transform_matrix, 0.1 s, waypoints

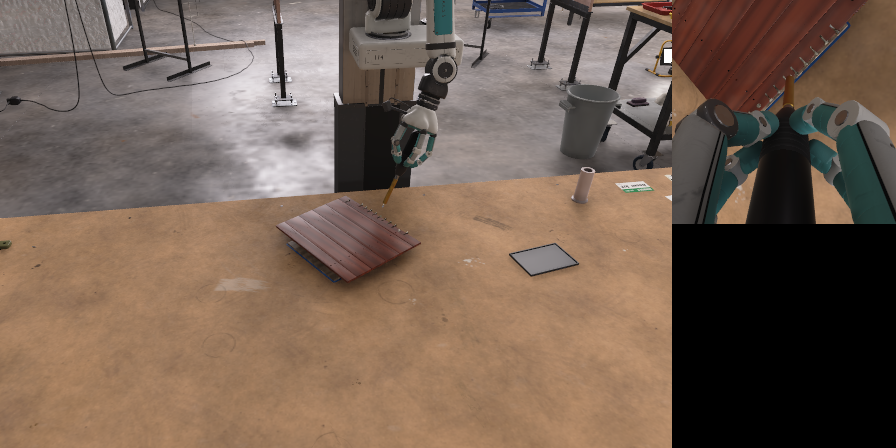R 488 -37 200, 24 -38 -89, -28 85 -44, 27, tips 0 -20 146, 20 -7 147, 14 18 146, -12 18 146, -20 -6 146. Base. Camera 1743 -397 864, -82 11 -56, 14 99 0
matrix: -0.928 -0.284 0.240 0.488 -0.358 0.854 -0.378 -0.037 -0.097 -0.437 -0.894 0.200; gripper: 0.027; thumb: 0.000 -0.020 0.146; index: 0.020 -0.007 0.147; middle: 0.014 0.018 0.146; ring: -0.012 0.018 0.146; little: -0.020 -0.006 0.146
base: 0.000 0.000 0.000

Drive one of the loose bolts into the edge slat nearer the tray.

matrix: -0.969 -0.095 0.230 0.491 -0.174 0.918 -0.356 -0.039 -0.178 -0.385 -0.906 0.201; gripper: 0.013; thumb: -0.001 0.004 0.131; index: -0.013 0.007 0.122; middle: -0.004 -0.013 0.122; ring: 0.009 -0.007 0.123; little: 0.010 0.003 0.124
base: 0.000 0.001 0.000
